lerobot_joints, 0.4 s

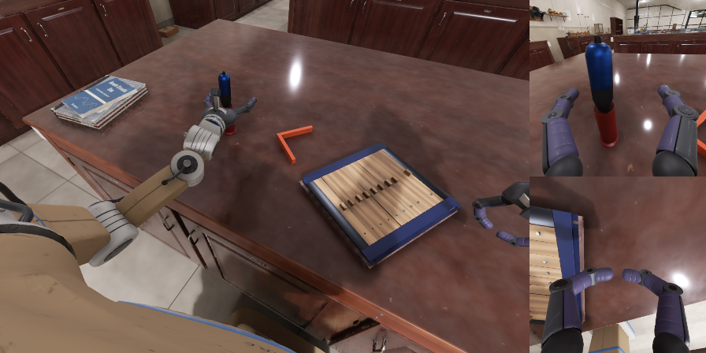R joints 100 10 -131 41 -68 34 -118, 534 -287 73, 0 0 -100, -45 -89 0, 11, tips 0 -14 130, 0 14 130. L joints 18 25 -17 91 24 -27 111, 615 429 144, 95 29 -11, 29 -96 -1, 120, tips 0 69 146, 0 -68 147. Torso joints 441. Base. Head 28 50. Camera 96 37 545, 56 30 -77, 47 -88 0
{"right_j1.pos": 100.0, "right_j2.pos": 9.7, "right_j3.pos": -130.6, "right_j4.pos": 41.0, "right_j5.pos": -67.7, "right_j6.pos": 34.1, "right_j7.pos": -117.7, "right_grip.pos": 9, "right_thumb_x.pos": 0.0, "right_thumb_y.pos": -14.2, "right_thumb_z.pos": 130.2, "right_index_x.pos": 0.0, "right_index_y.pos": 13.6, "right_index_z.pos": 130.4, "left_j1.pos": 17.6, "left_j2.pos": 25.0, "left_j3.pos": -16.8, "left_j4.pos": 91.0, "left_j5.pos": 23.9, "left_j6.pos": -27.1, "left_j7.pos": 111.2, "left_grip.pos": 95, "left_thumb_x.pos": 0.0, "left_thumb_y.pos": 68.7, "left_thumb_z.pos": 146.0, "left_index_x.pos": 0.0, "left_index_y.pos": -67.7, "left_index_z.pos": 146.7, "t1.pos": 440.5, "forward.pos": 0.0, "left.pos": 0.0, "turn_left.pos": 0.0, "pan.pos": 28.0, "tilt.pos": 50.1}

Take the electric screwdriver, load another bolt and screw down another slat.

{"right_j1.pos": 100.0, "right_j2.pos": 9.8, "right_j3.pos": -130.5, "right_j4.pos": 41.2, "right_j5.pos": -67.7, "right_j6.pos": 34.0, "right_j7.pos": -117.7, "right_grip.pos": 9, "right_thumb_x.pos": 0.0, "right_thumb_y.pos": -14.3, "right_thumb_z.pos": 130.3, "right_index_x.pos": 0.0, "right_index_y.pos": 13.0, "right_index_z.pos": 130.5, "left_j1.pos": 20.4, "left_j2.pos": 24.2, "left_j3.pos": -16.7, "left_j4.pos": 86.5, "left_j5.pos": 22.5, "left_j6.pos": -25.0, "left_j7.pos": 111.9, "left_grip.pos": 95, "left_thumb_x.pos": 0.0, "left_thumb_y.pos": 68.2, "left_thumb_z.pos": 146.1, "left_index_x.pos": 0.0, "left_index_y.pos": -67.9, "left_index_z.pos": 146.6, "t1.pos": 440.5, "forward.pos": 0.1, "left.pos": -0.2, "turn_left.pos": 0.0, "pan.pos": 27.9, "tilt.pos": 50.1}
